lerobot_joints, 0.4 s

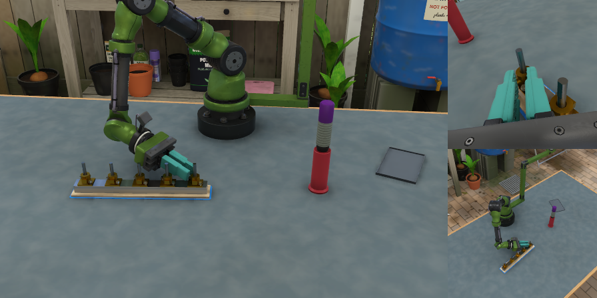R joints 52 48 8 120 39 88 -11, 334 -55 51, 43 86 -27, 89 -45 0, 14. Camera 1293 145 668, -86 -10 -50, -11 99 -1
{"j1.pos": 52.5, "j2.pos": 47.5, "j3.pos": 7.9, "j4.pos": 120.2, "j5.pos": 39.2, "j6.pos": 87.9, "j7.pos": -11.0, "grip.pos": 15}

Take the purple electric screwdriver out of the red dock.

{"j1.pos": 53.2, "j2.pos": 45.8, "j3.pos": 7.7, "j4.pos": 120.8, "j5.pos": 37.9, "j6.pos": 89.0, "j7.pos": -10.5, "grip.pos": 25}
